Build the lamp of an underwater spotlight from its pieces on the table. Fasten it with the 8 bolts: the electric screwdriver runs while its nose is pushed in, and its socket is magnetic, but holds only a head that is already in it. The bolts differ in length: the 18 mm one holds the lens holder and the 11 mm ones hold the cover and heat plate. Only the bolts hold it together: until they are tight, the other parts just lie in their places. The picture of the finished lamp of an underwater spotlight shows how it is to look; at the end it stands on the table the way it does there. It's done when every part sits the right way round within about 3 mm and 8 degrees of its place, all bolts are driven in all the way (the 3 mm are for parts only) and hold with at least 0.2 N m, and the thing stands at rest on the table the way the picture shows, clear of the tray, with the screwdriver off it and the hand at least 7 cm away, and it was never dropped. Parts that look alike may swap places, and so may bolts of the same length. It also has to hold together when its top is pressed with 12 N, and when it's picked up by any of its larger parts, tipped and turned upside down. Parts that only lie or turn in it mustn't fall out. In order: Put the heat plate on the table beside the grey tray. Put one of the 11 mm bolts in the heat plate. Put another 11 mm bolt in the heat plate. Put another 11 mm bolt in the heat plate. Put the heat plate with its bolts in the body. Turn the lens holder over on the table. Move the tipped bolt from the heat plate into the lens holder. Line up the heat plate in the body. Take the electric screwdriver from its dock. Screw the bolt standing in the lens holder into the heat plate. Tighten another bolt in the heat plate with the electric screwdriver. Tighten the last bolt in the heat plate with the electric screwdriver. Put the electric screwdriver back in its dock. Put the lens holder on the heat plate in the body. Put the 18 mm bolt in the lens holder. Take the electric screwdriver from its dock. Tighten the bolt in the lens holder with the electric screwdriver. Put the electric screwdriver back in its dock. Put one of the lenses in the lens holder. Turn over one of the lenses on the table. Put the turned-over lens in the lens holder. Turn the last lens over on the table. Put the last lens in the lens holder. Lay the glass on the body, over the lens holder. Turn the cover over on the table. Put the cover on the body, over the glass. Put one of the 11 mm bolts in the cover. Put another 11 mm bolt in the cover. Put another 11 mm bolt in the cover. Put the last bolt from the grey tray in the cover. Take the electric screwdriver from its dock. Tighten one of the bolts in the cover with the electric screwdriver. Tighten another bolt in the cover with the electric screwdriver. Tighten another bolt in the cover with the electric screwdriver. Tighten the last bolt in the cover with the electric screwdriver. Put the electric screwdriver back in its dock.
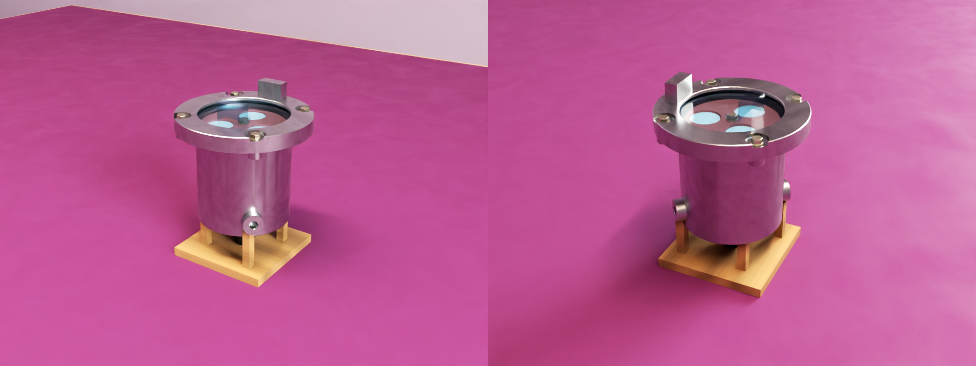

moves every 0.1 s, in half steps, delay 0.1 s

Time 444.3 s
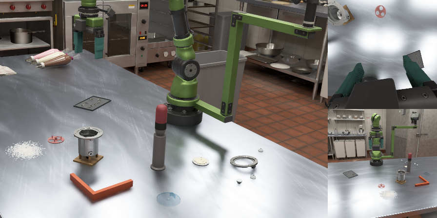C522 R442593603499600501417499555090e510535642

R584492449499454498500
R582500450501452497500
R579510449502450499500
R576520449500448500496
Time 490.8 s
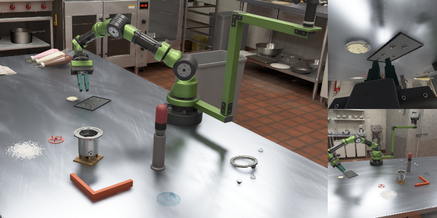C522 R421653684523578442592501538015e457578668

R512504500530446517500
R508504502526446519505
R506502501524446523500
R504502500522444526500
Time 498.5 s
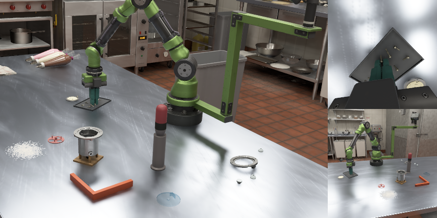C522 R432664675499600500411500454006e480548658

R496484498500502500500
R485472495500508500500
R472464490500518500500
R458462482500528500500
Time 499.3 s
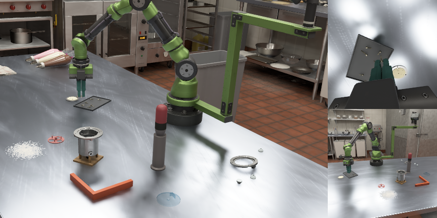C522 R418654669500600507401501486006e479549650

R455498493546530501500
R462498496552526500500e467552405
R466498498556524498500
R468500499558522494500
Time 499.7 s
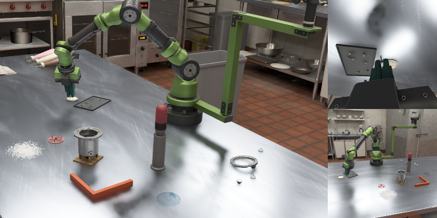C522 R408653668506588546401501511006e469562628

R473502498554520491500
R476504496545520492500
R482504497534516494500
R488502500523510495500
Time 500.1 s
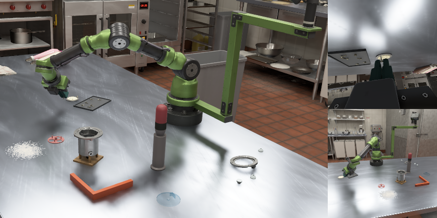C522 R403653667518569570403500525006e462578618

R494500499512504497500
hold
hold
hold
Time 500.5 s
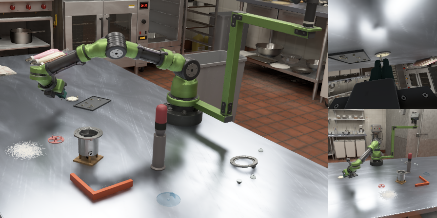C522 R402653667521562575404499528006e460586616

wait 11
R499502510
R500502533
R502504558
R503504574
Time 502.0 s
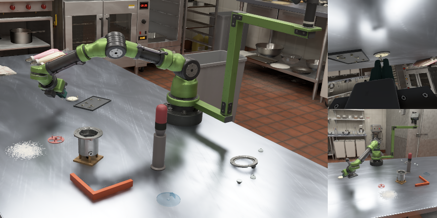C522 R402654670521562575404500528006e459586617

R502506577
R501512568
R500518552
R501520528
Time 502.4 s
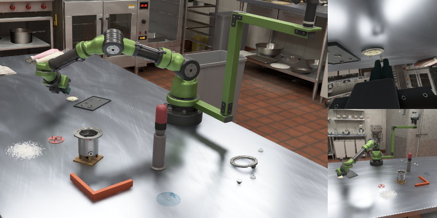C522 R402655686521563575404500528006e456585624

R501518509
R501512502
R500506500
R500504500
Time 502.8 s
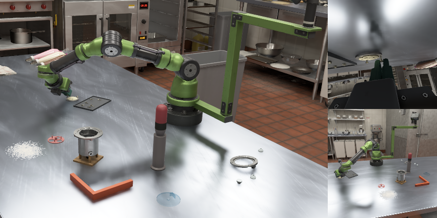C522 R402659690521562575404500528006e455587626

R503502501
R504500502
R504500502
R500500504
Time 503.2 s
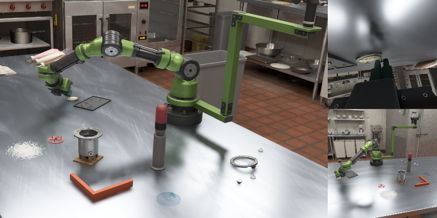C522 R403659690521563575404499527006e455587626

R498500504502500499500
R497500499508500497500
R498500497514500496500
R500498496517500496500
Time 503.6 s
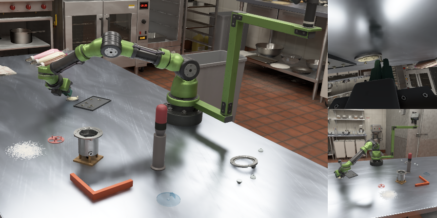C522 R402660690522559577404500528006e455590625

R501498497517500496500
R501500497514500496500
R501500497514500496500
R499500498514500496500
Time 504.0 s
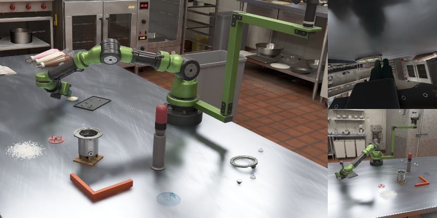C522 R402659690523550583404499528006e454594623

R498500497514500496500
R498500497513500494500
R500500496512500497500
R499498498512500497500
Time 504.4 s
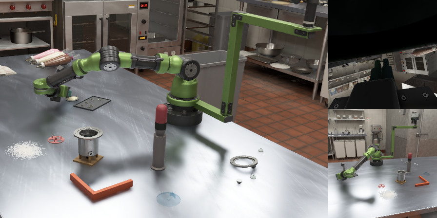C522 R402659689525540588404500528006e454600621

R499500498512500497500
R499500498512500497500
R499498498509500496500
R500500500
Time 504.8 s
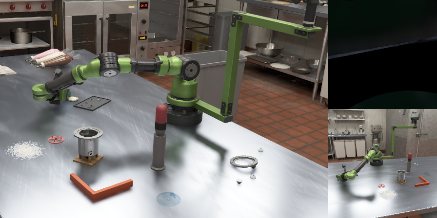C522 R402659688526531591404499528006e454605620

hold
hold
hold
hold
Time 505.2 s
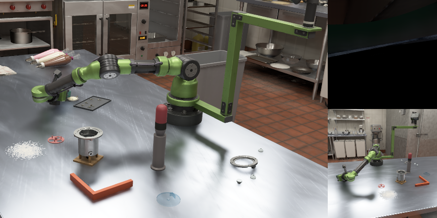C522 R402659688526529592404500528006e453607620

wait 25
R500500500500500500514
R500500500500500500505
hold
hold
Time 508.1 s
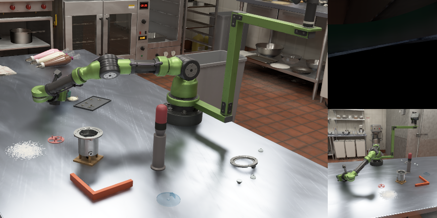C522 R402659688526529592404500528006e453607620

hold
hold
R500498500
R500494500
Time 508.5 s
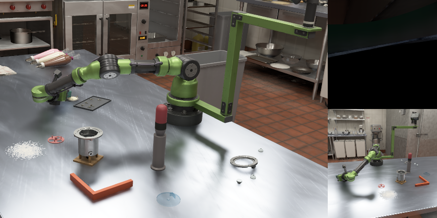C522 R402659688526529592404500528011e453607620

R500490500
R500478500498498501500
R503468501494494502500
R506466498485486503500
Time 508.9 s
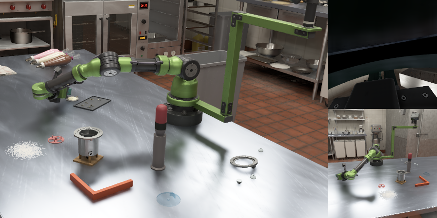C522 R402654688524531592403500525011e455601618

R508472495476478503505
R512488490466468503500
R516502488459460503500
R517508486455456500500
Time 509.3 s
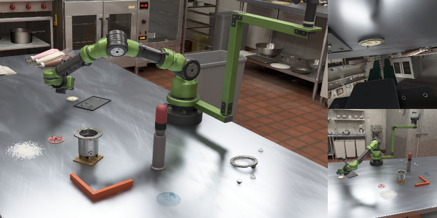C522 R405651687502554584400501502011e464577616

R518510484453454497511
R521510481451454491500
R523506480454454487504
R526504481454456484500
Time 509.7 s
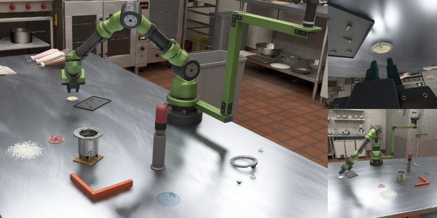C522 R409653683483578561404502471026e472560626

R528504480456456480500
R529502482459454477500
R531500482462454474500
R532502484466456472500
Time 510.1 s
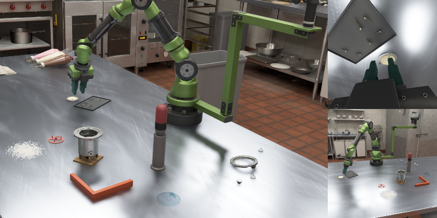C522 R415654679482595527420502440026e480548648

R531506485467460471500
R525512487475468476500
R518518491482476483500
R509518496489488490500
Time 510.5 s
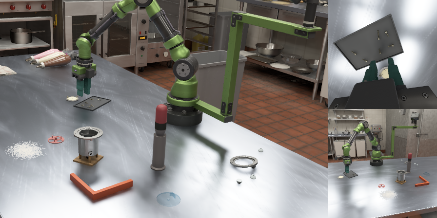C522 R421656676496600503440500420026e482548662

R504516500497496495500
hold
hold
hold
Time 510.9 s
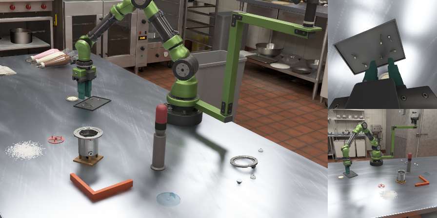C522 R422658676500600500443500418026e480550665

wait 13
R500502500500500500494
R498506501
R498512504500500500486
R498516504
R498518504
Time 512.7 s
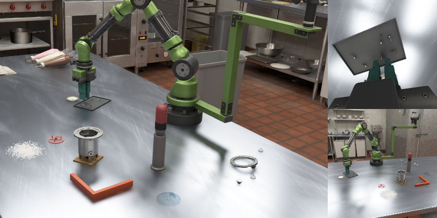C522 R422660676500600500443500418012e479551665

R498516504
R499512503
R500506500
R499504498
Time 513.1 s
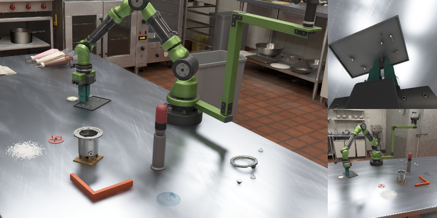C522 R421663677500600500442500418012e477552666

hold
hold
R500502500
hold
hold
R500502500500500500495
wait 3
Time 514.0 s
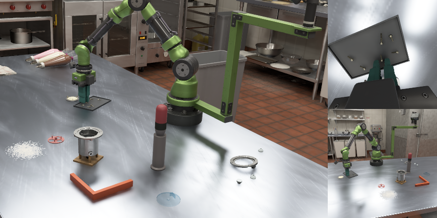C522 R421663677500600500442500418012e477552666

hold
R500502500500500500497
hold
hold
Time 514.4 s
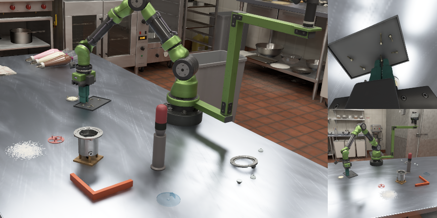C522 R421663677499600500443500418006e477552666

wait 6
R503502501
R505502497
R510502494
R512502492
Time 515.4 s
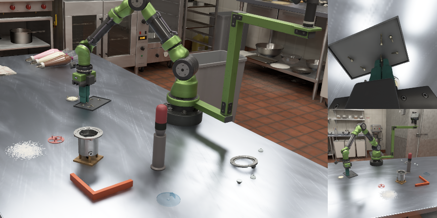C522 R422663676499600500443500418006e477552666

R508502495
R505502497
hold
hold
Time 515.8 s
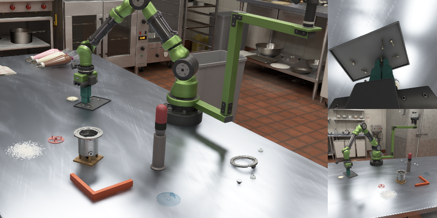C522 R423663675499600500443500418006e478551665

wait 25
R500502500500500500507
hold
hold
hold
hold
R500496500
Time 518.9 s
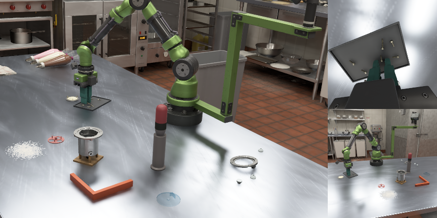C522 R423664675500600500443500418013e478551665

R500488500e505494490
R502474499
R501466497500498500509
R502468496
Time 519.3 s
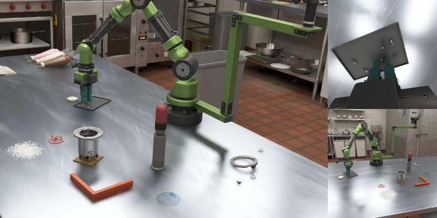C522 R424660675499600500443500418013e480549664

R502476499500498500513
R502494499
R502508499
R502514499
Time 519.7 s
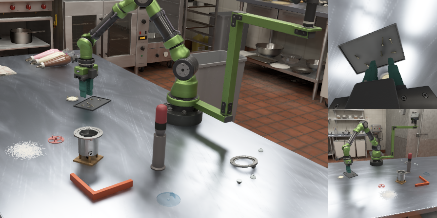C522 R424656675499600500444500417026e482548663

R501514497
hold
R500504500
hold
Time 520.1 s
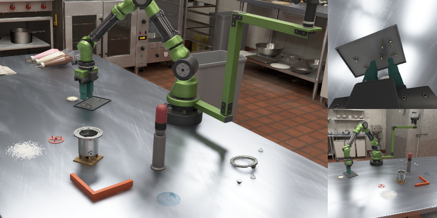C522 R424659674500600500444500417026e481549663

hold
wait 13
R500500500500500500494
R500504500
R499510503500500500487
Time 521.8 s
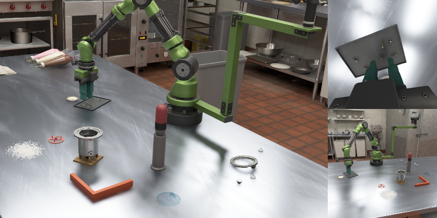C522 R424659675500600500444500417026e481549664

R498516504
R497520502
R498518501
R498514501
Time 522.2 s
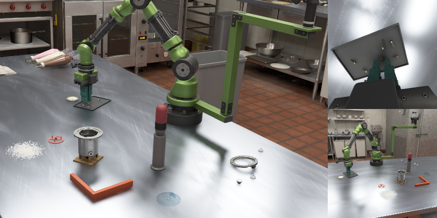C522 R424663675500600500444500417013e479551664

R498510501
R500506500
R500502500
hold
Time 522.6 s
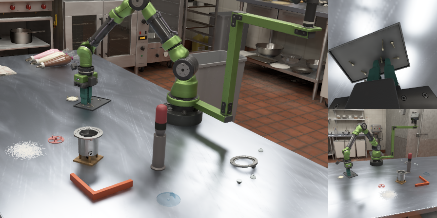C522 R423664675500600500444500417013e477552665

hold
hold
hold
R500502500500500500487
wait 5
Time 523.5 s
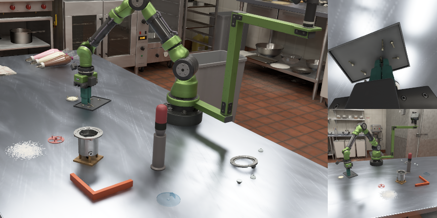C522 R423664675500600500444500417006e477552665

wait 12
R500498500
R500492500
R497484499501502502500
R492474498505508504500
R485468495511518510500
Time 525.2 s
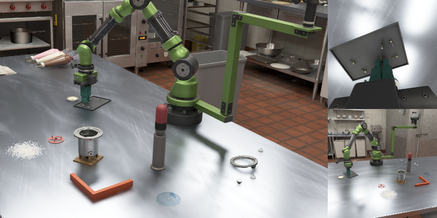C522 R423662675499600501442500418006e478551664

R478468492515530516500
R472472490520540520500
R466480488527548523500
R465486487533550522500
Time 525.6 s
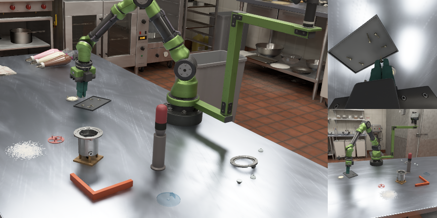C522 R418655673488598516424501435006e481547656

R466492488534552519500
R467494490534552516500
R471494488536552512500
R471494485538552511500
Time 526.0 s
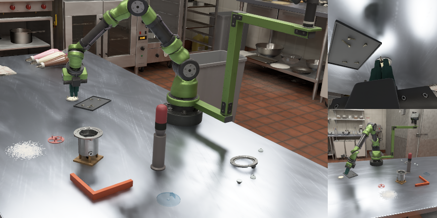C522 R410653671487588545405502470006e477551637

R472498487539552506500
R475502487537548502500
R480506487533544500500
R485506488525536498500
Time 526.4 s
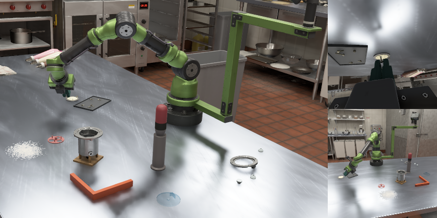C522 R404653667509569572401500512006e465573618

R490506492516522499500
R496504498509512499500
hold
R500500500
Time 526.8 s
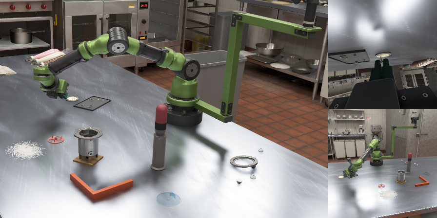C522 R403654666518562576403500523006e461582617

R500500500500500500500
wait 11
R503500508
R511504528
R521506551
R528506565
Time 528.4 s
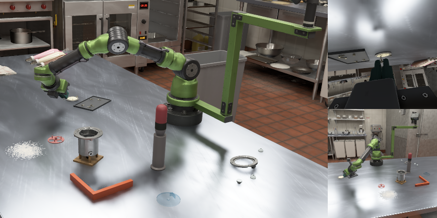C522 R404654670518562576403500523006e461580619

R529510564
R520520542
R510524520
R503518505
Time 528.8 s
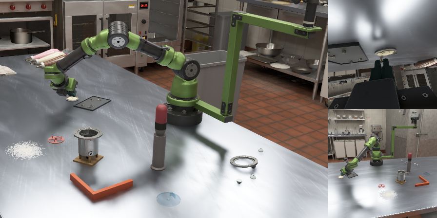C522 R409657681518563576403500523006e461578621

R500512500
R497506499
hold
R502500499
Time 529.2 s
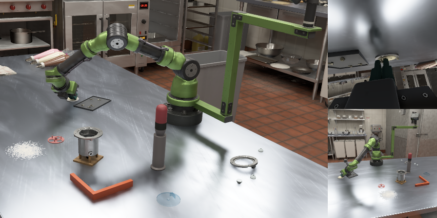C522 R409660682518562576403500523006e460579622

R504500500
R501500502
R499500503
R498500501506500498500
